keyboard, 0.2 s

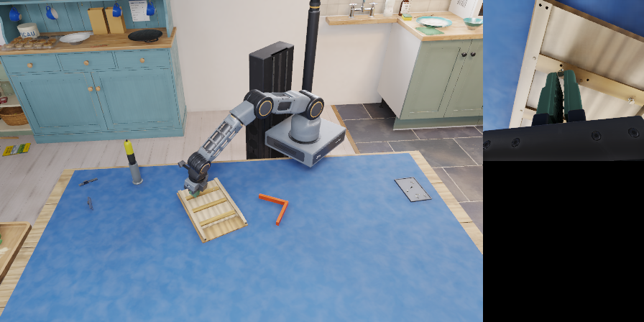R -230 1036 1128, -22 96 15, 55 -1 83, 6. Base. Camera 1085, -2 61 79, 100 3 0

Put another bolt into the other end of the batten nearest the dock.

> f5 w1 x6
